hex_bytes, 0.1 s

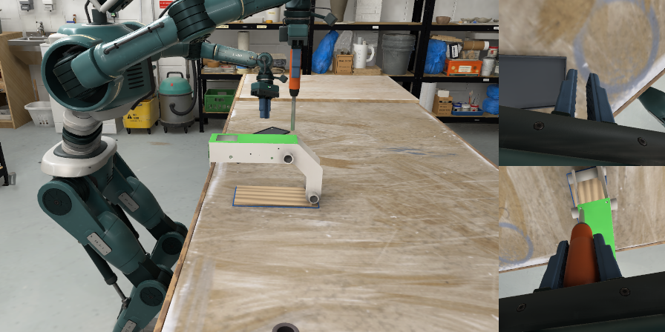R 121 204 1120, 0 100 0, -4 0 -100, 29. L 61 458 1590, -1 92 -40, -75 -27 -60, 13. Base. Camera 560, 0 39 92, 100 0 0

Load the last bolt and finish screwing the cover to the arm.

800800800800800800FF27527057E78A777574CE12800800800
